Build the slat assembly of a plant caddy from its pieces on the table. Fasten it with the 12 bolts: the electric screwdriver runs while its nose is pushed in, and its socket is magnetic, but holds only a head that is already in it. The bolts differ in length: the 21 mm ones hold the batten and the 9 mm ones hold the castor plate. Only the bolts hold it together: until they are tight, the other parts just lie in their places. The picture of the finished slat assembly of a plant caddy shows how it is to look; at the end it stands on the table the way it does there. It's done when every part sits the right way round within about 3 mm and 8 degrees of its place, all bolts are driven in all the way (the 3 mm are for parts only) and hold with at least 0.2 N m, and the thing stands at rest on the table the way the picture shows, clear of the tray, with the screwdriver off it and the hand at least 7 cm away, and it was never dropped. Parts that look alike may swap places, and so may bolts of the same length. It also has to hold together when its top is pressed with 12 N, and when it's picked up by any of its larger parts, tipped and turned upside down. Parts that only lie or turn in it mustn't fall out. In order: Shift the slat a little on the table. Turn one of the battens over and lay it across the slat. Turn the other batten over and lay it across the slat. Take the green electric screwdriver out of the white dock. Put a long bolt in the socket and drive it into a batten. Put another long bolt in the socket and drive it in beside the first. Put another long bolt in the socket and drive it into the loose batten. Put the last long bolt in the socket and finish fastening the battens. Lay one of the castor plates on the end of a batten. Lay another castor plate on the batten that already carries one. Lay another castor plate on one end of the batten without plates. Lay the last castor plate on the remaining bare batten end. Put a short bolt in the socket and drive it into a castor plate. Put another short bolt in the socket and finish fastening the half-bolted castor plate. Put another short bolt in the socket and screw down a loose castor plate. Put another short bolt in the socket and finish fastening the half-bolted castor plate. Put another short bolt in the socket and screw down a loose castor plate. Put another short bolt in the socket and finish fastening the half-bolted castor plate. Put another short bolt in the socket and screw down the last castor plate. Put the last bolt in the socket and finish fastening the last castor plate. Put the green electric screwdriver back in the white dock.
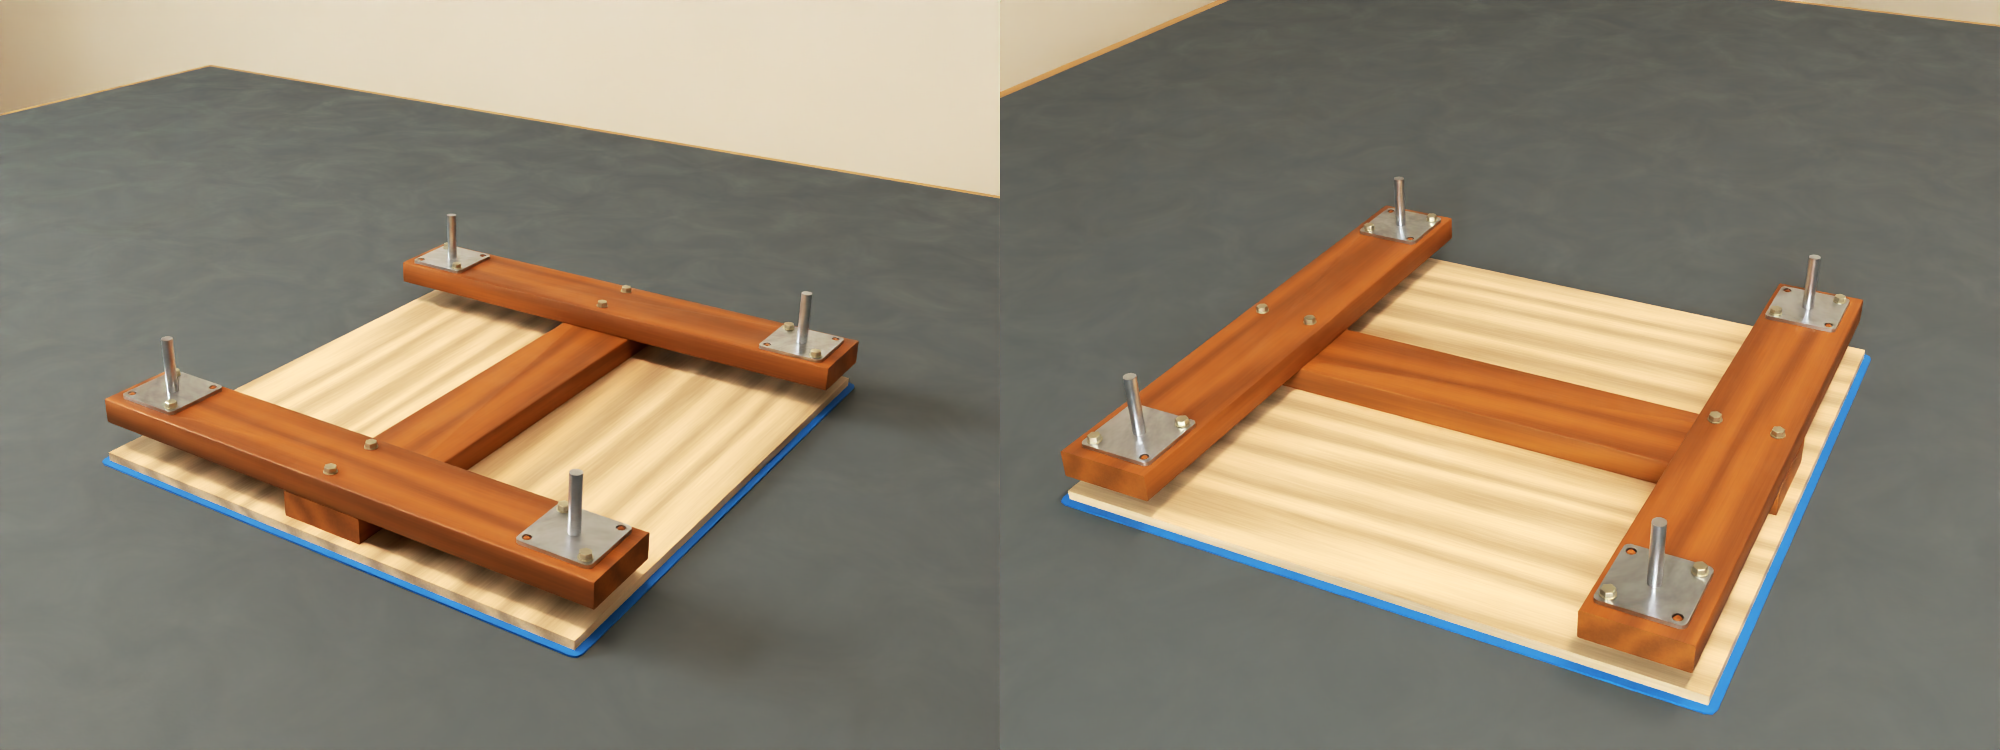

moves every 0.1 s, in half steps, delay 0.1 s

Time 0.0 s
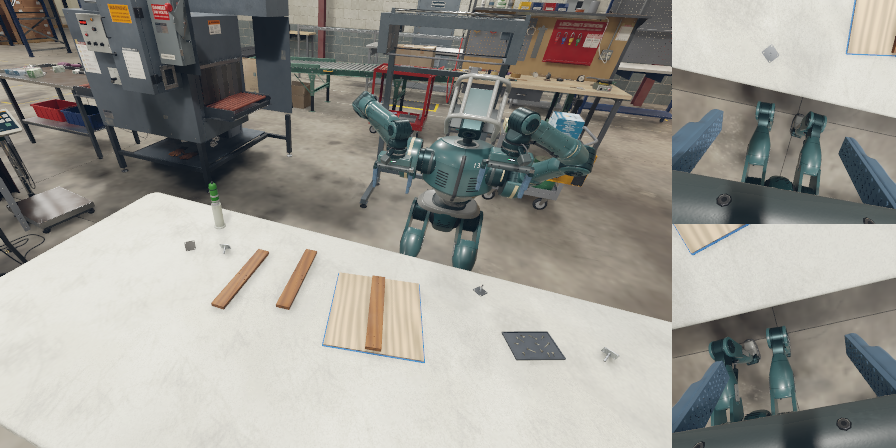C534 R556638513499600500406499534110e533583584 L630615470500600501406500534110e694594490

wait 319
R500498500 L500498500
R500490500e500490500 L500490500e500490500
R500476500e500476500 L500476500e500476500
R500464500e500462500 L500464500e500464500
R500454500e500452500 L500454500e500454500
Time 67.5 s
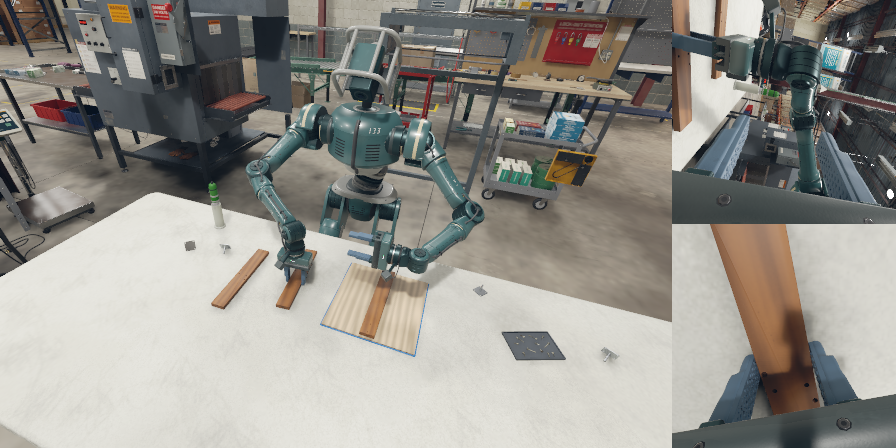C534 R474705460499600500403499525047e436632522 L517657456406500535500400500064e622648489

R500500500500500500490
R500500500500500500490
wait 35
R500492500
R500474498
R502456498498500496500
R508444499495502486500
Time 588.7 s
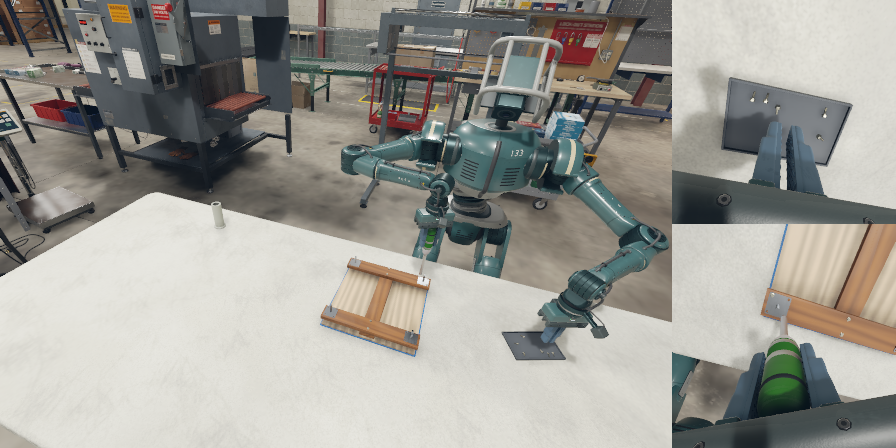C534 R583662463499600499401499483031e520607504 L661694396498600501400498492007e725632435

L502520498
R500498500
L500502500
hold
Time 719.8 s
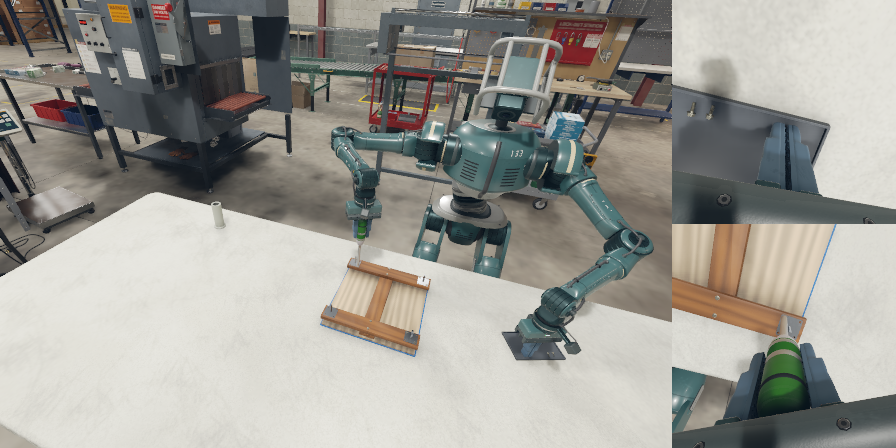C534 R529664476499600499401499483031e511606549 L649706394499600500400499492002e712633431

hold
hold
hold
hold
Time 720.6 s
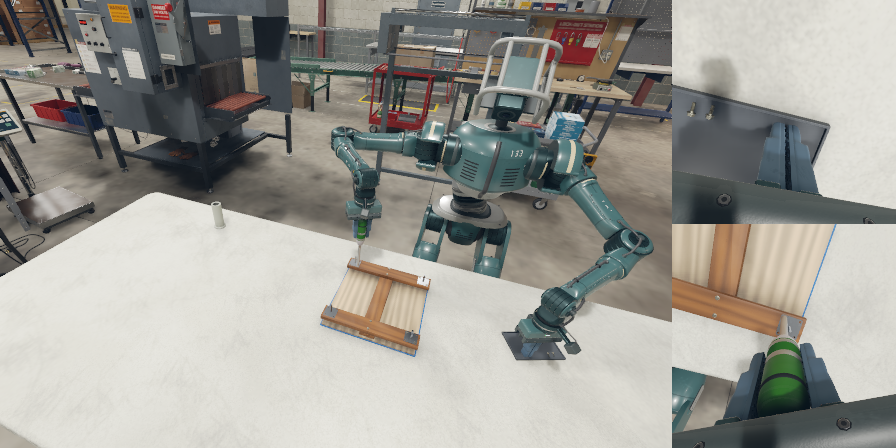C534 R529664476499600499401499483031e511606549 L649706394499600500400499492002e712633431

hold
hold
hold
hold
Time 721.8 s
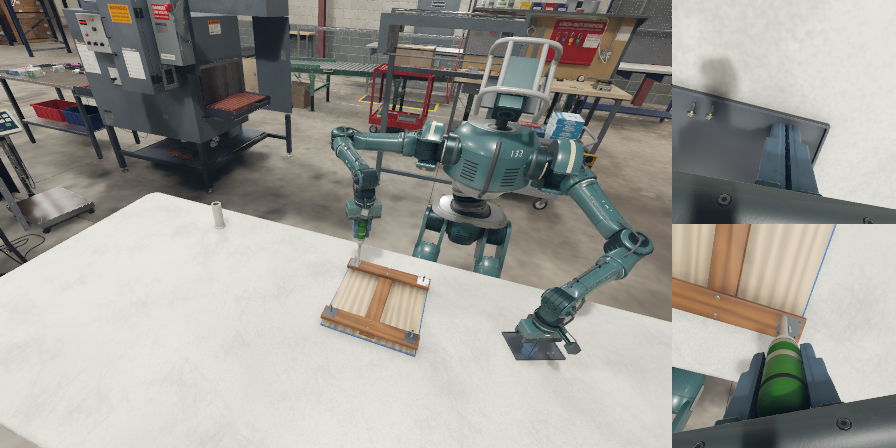C534 R529664476499600499401499483031e511606549 L649706394499600500400499492002e712633431

hold
hold
hold
hold
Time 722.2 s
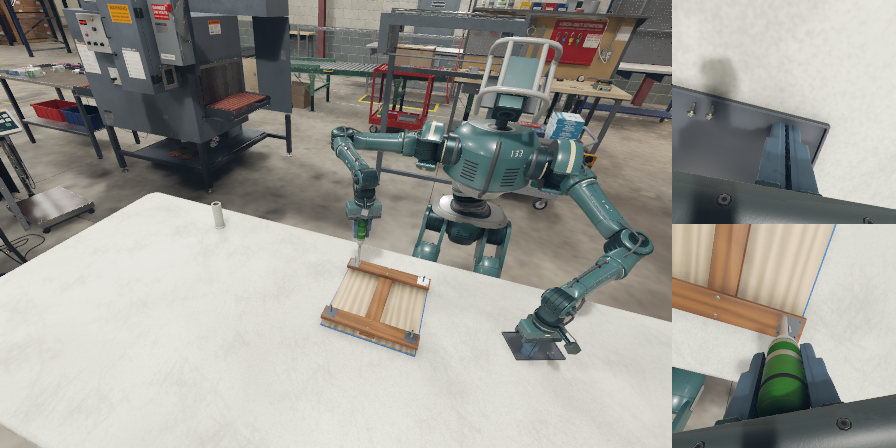C534 R529664476499600499401499483031e511606549 L649706394499600500400499492002e712633431

hold
hold
hold
hold
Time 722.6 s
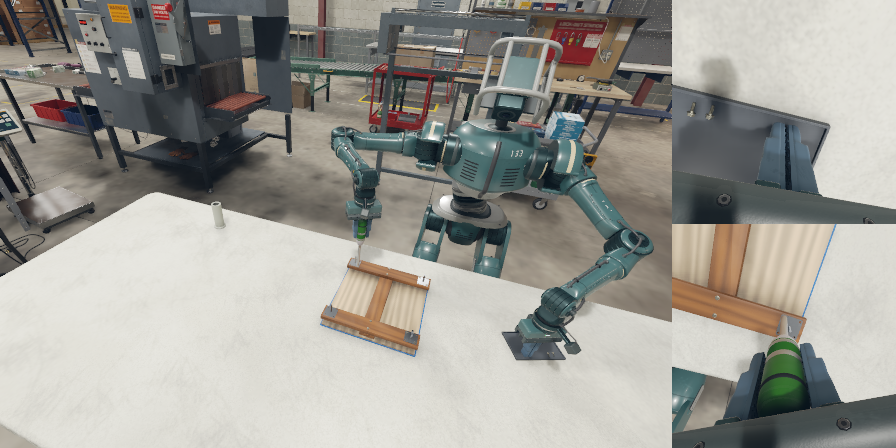C534 R529664476499600499401499483031e511606549 L649706394499600500400499492002e712633431

hold
hold
hold
hold
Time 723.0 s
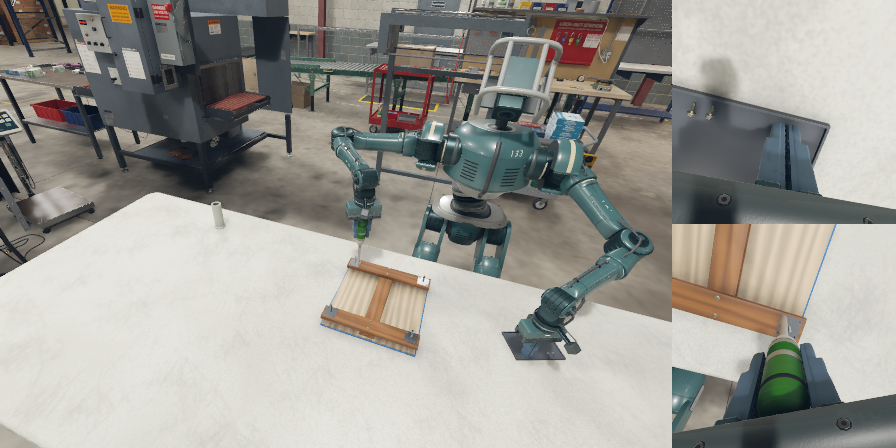C534 R529664476499600499401499483031e511606549 L649706394499600500400499492002e712633431

hold
hold
hold
hold
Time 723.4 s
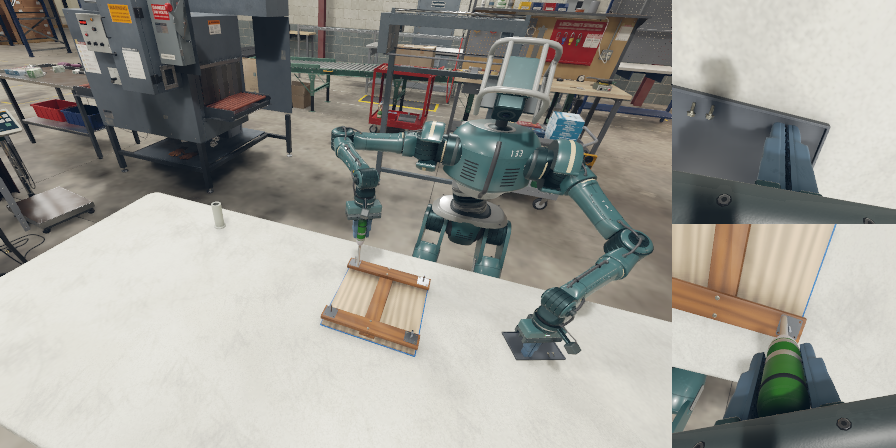C534 R529664476499600499401499483031e511606549 L649706394499600500400499492002e712633431

hold
hold
hold
hold
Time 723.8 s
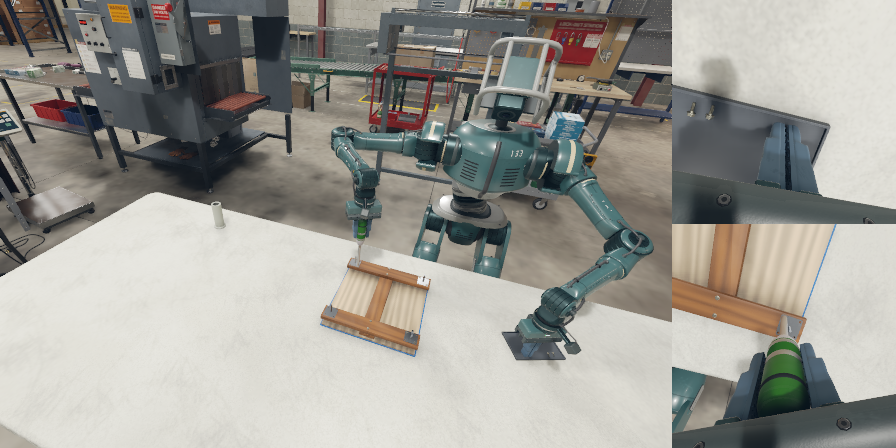C534 R529664476499600499401499483031e511606549 L649706394499600500400499492002e712633431

hold
hold
hold
hold
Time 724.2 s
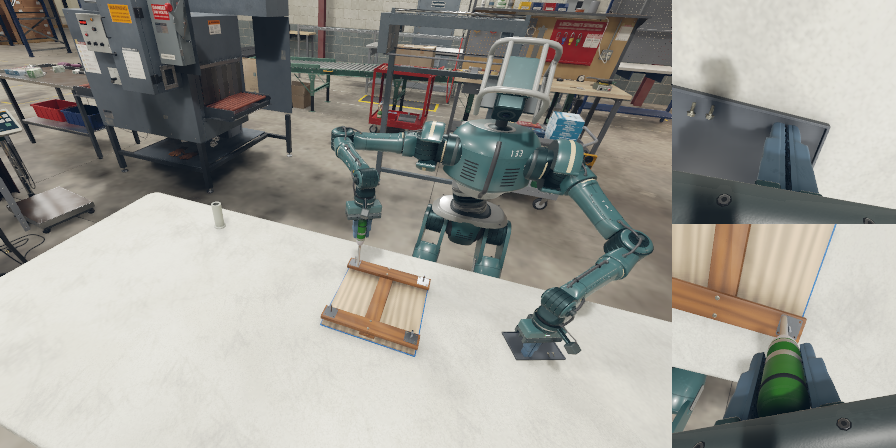C534 R529664476499600499401499483031e511606549 L649706394499600500400499492002e712633431

hold
hold
hold
hold
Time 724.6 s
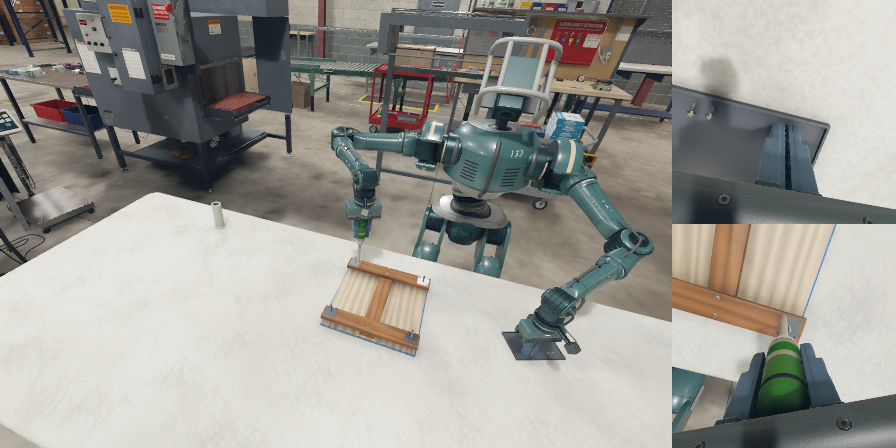C534 R529664476499600499401499483031e511606549 L649706394499600500400499492002e712633431

hold
hold
R500502500
R500500500
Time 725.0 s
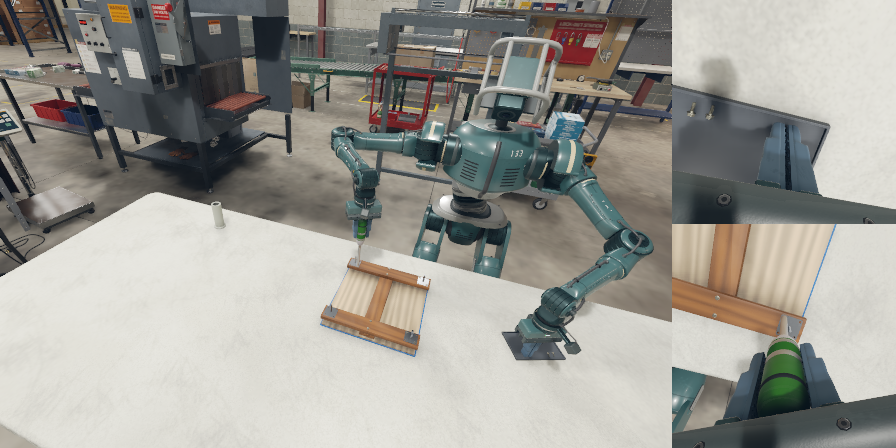C534 R529664476499600499401499483031e511606549 L649706394499600500400499492002e712633431

R502500500
hold
hold
hold
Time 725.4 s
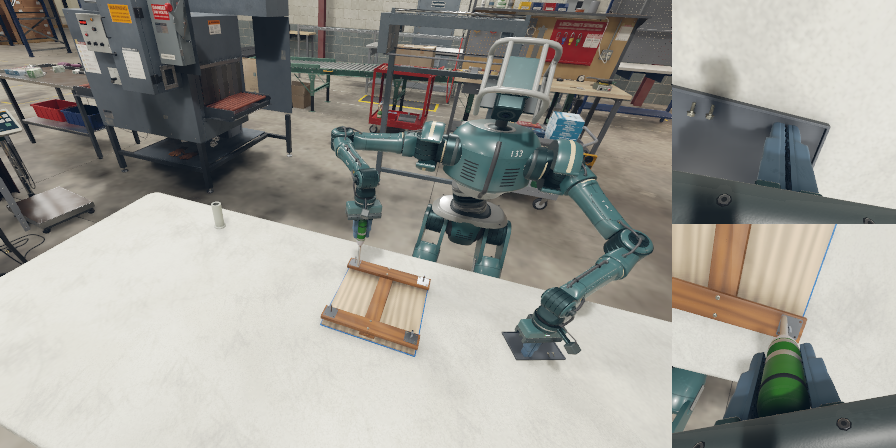C534 R529665476499600499401499483031e511606549 L649706394500600501400500492002e712633431

R500500500
R500502500
hold
hold
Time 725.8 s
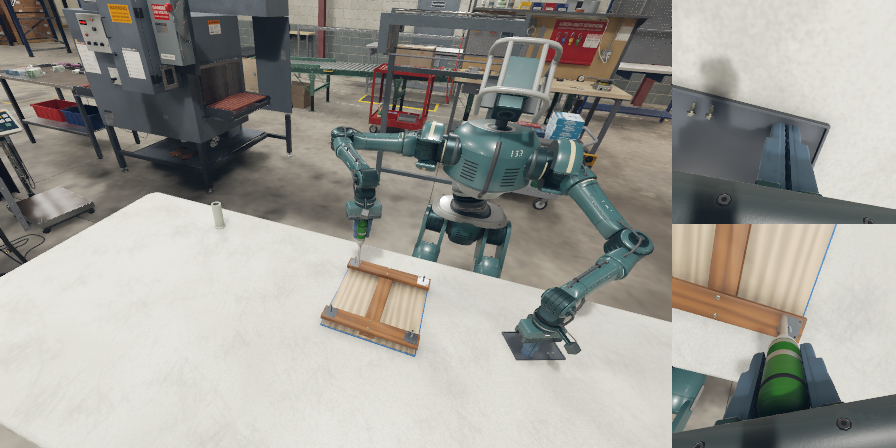C534 R529665476499600499401499483031e511606549 L649706394499600500400499492002e712633431

hold
hold
hold
hold
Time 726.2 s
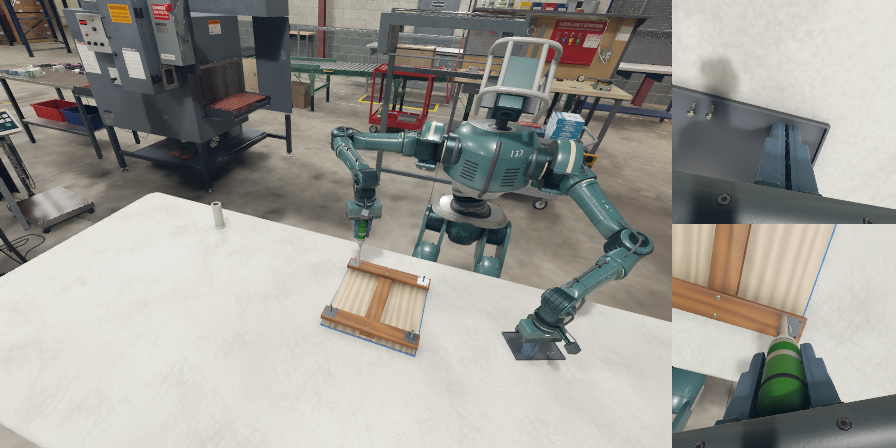C534 R529665476499600499401499483031e511606549 L649706394499600500400499492002e712633431

hold
hold
hold
hold
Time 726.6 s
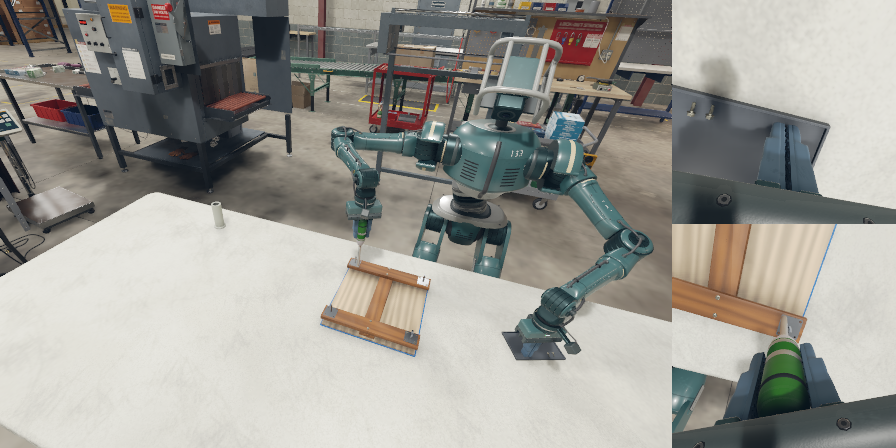C534 R529665476499600499401499483031e511606549 L649706394499600500400499492002e712633431

hold
hold
hold
hold
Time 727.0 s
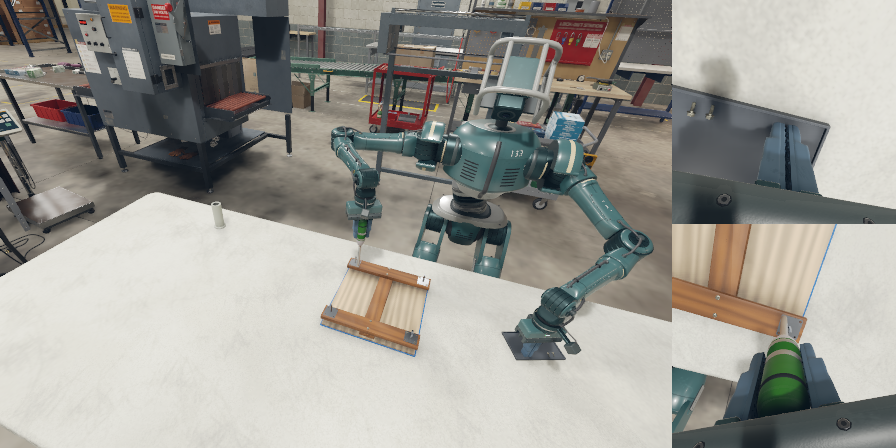C534 R529665476499600499401499483031e511606549 L649706394499600500400499492002e712633431

hold
hold
hold
hold
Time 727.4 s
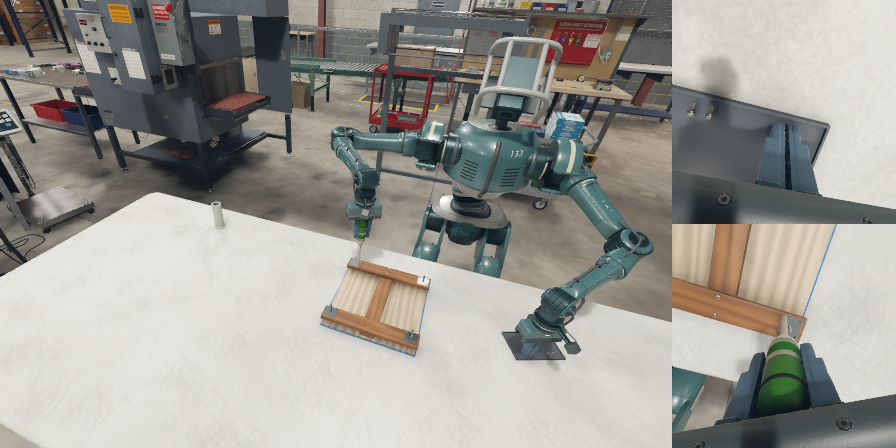C534 R529665476499600499401499483031e511606549 L649706394499600500400499492002e712633431

hold
hold
hold
hold
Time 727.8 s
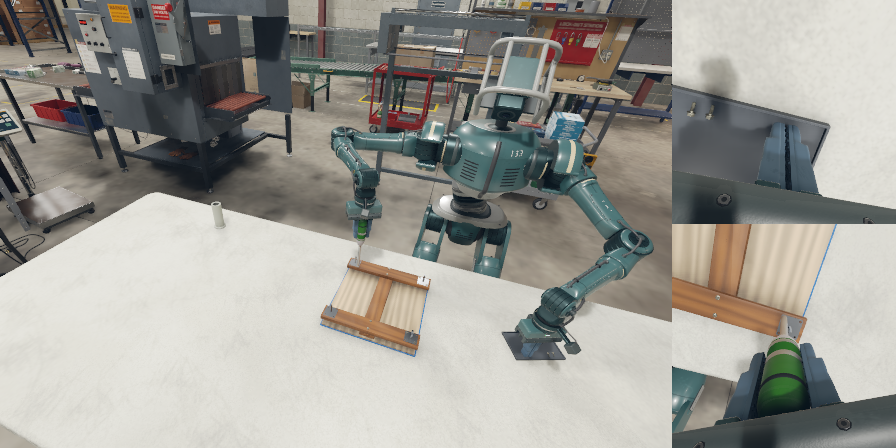C534 R529665476499600499401499483031e511606549 L649706394499600500400499492002e712633431

hold
hold
hold
hold
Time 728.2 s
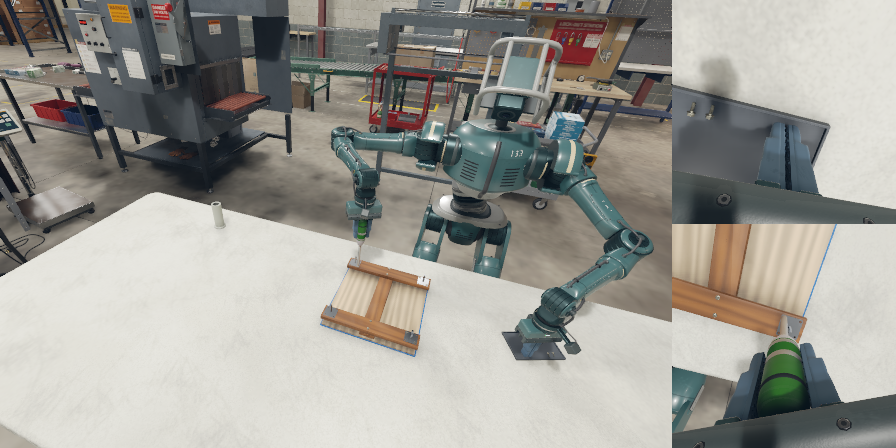C534 R529665476499600499401499483031e511606549 L649706394499600500400499492002e712633431

hold
hold
hold
hold
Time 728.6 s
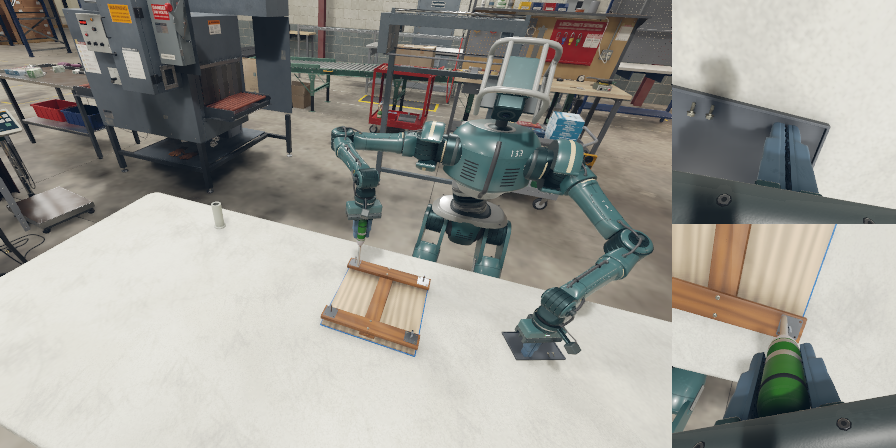C534 R529665476499600499401499483031e511606549 L649706394499600500400499492002e712633431

hold
hold
hold
hold
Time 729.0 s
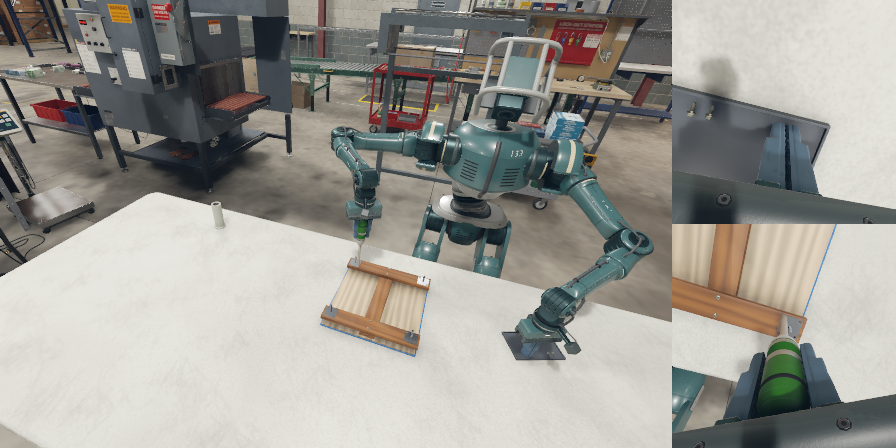C534 R529665476499600499401499483031e511606549 L649706394499600500400499492002e712633431

hold
hold
hold
hold
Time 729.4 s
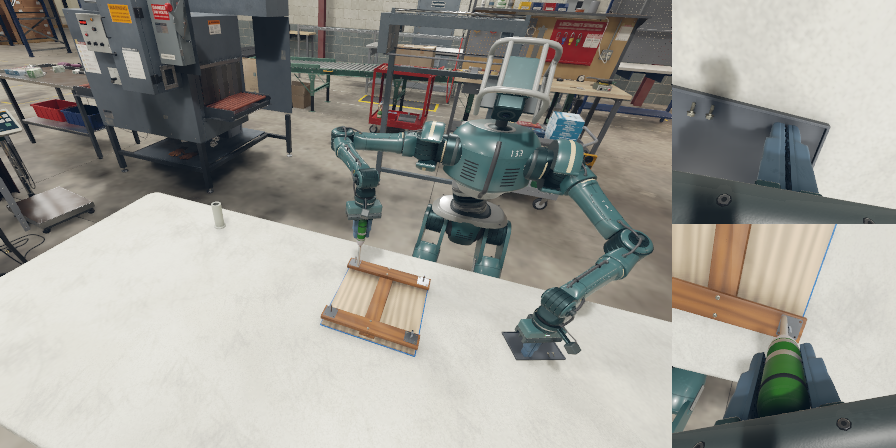C534 R529665476499600499401499483031e511606549 L649706394499600500400499492002e712633431

hold
hold
hold
hold
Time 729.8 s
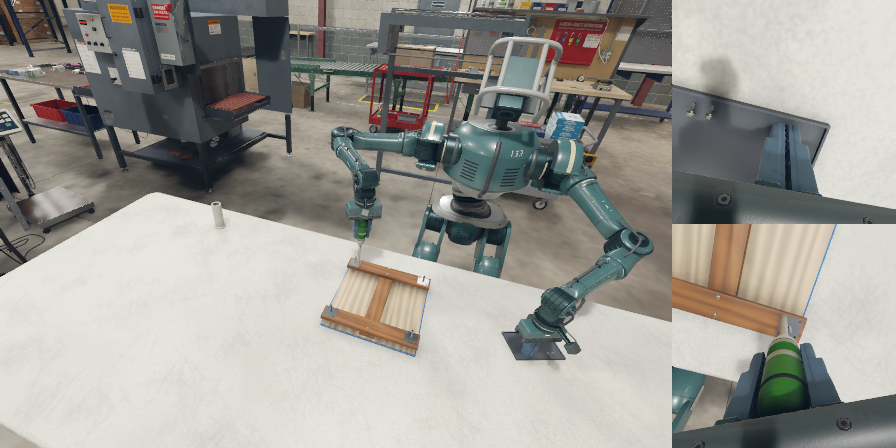C534 R529665476499600499401499483031e511606549 L649706394499600500400499492002e712633431

hold
hold
hold
hold
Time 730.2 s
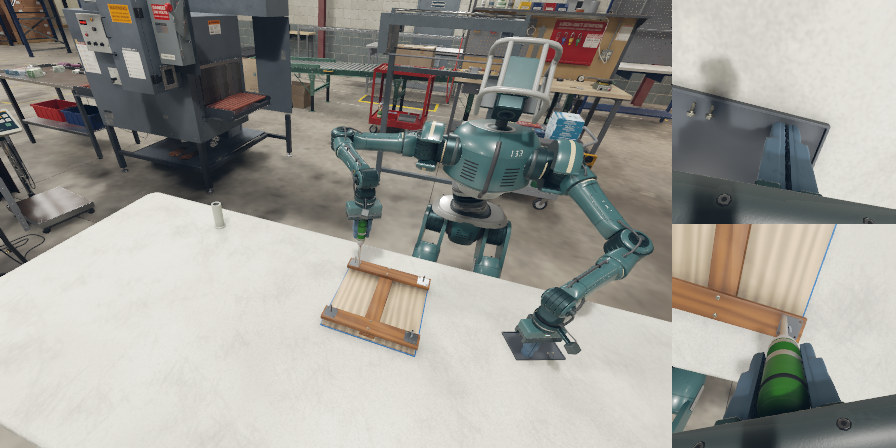C534 R529665476499600499401499483031e511606549 L649706394499600500400499492002e712633431

hold
hold
hold
hold
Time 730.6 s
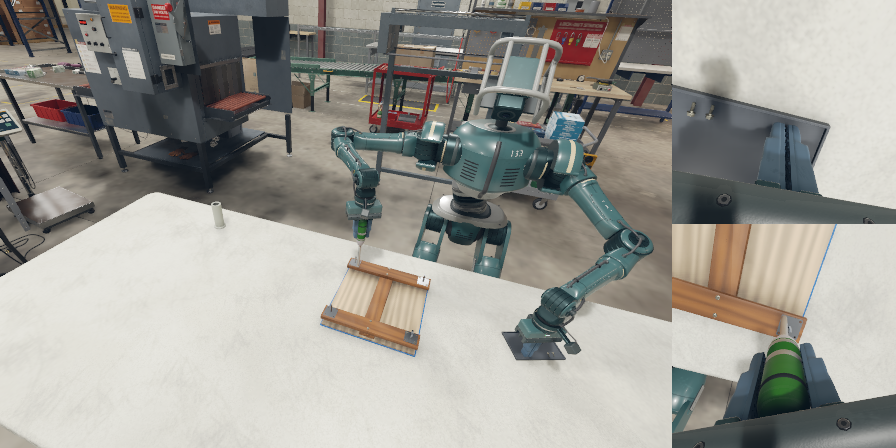C534 R529665476499600499401499483031e511606549 L649706394499600500400499492002e712633431

hold
hold
hold
hold
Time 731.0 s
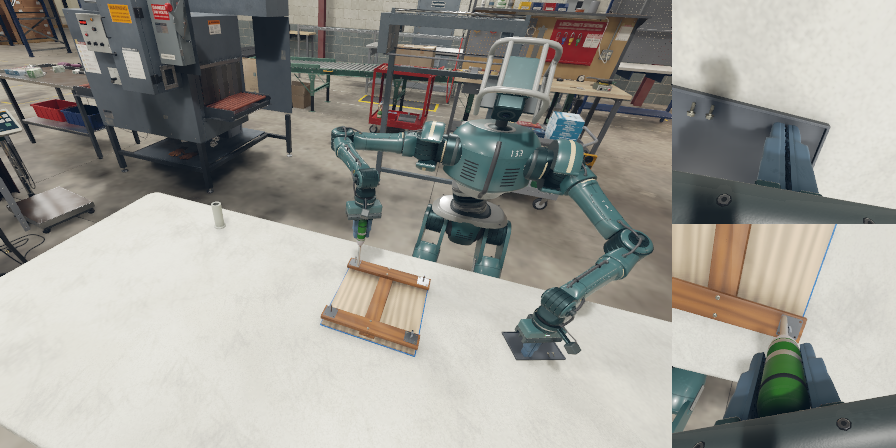C534 R529665476499600499401499483031e511606549 L649706394499600500400499492002e712633431

hold
hold
hold
hold
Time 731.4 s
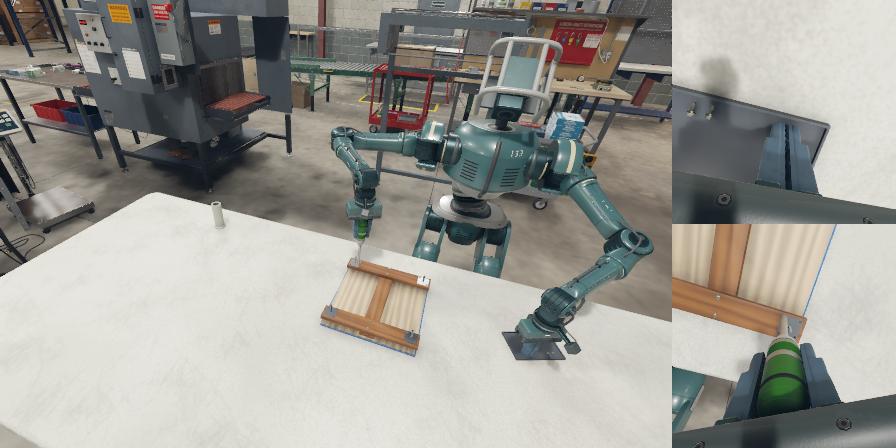C534 R529665476499600499401499483031e511606549 L649706394499600500400499492002e712633431

hold
hold
hold
hold
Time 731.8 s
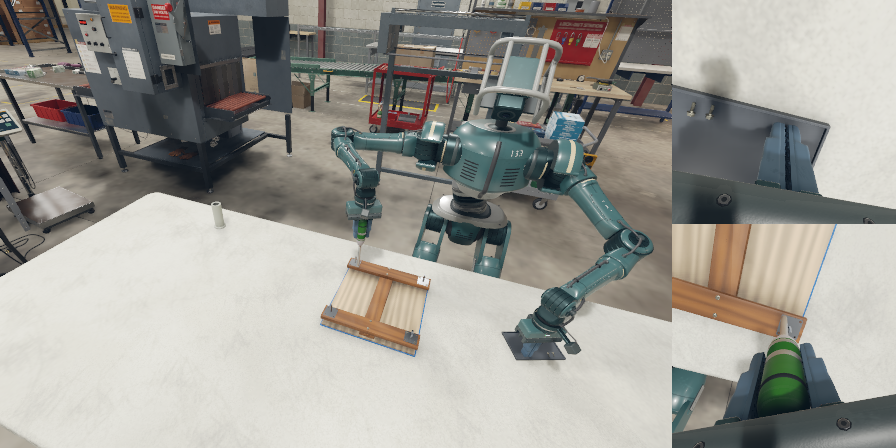C534 R529665476499600499401499483031e511606549 L649706394499600500400499492002e712633431

hold
hold
hold
hold
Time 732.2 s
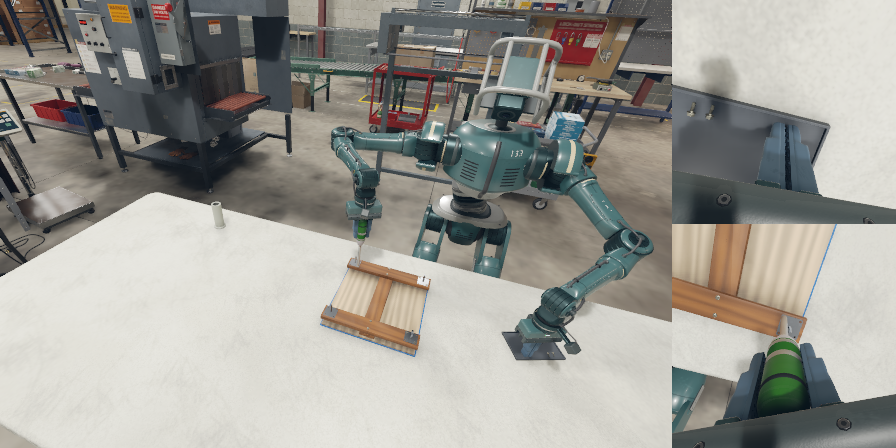C534 R529665476499600499401499483031e511606549 L649706394499600500400499492002e712633431

hold
hold
R500504500 L498494500
R500506500 L498474502
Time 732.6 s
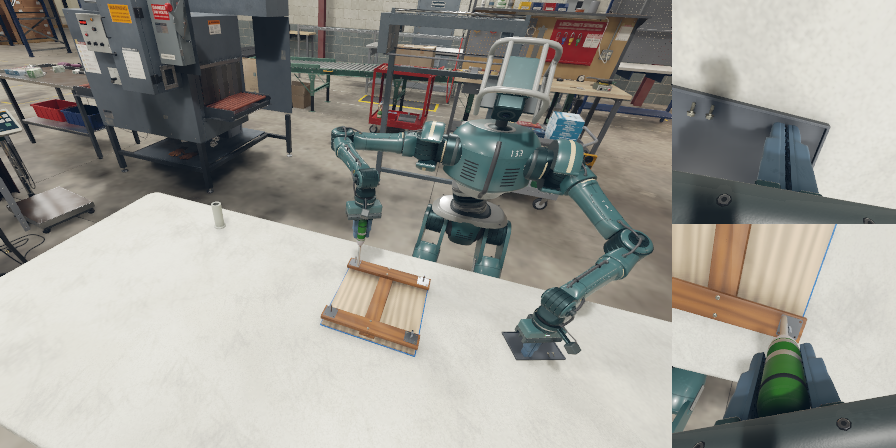C534 R529665476499600499401499483031e511607549 L649706394499600501400499492002e712633431

R500508502 L491454507501494506500
R500510502 L480450520508480521500
R500512502 L471454532515466533500e541494510
L463458539519460538500
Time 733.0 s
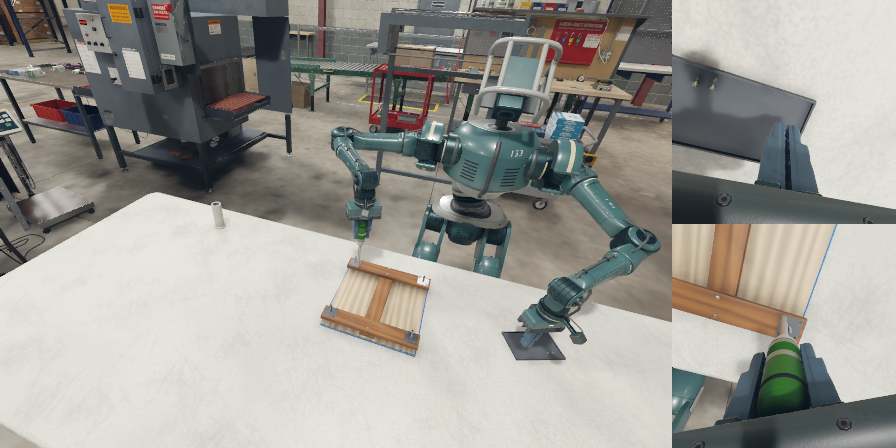C534 R529665476499600498401499483031e511607549 L645696398485599505404486478002e718631431

L458460541523460540500
L460466543527462540500
R500508500 L460468543531462541500
L460468543533464539500
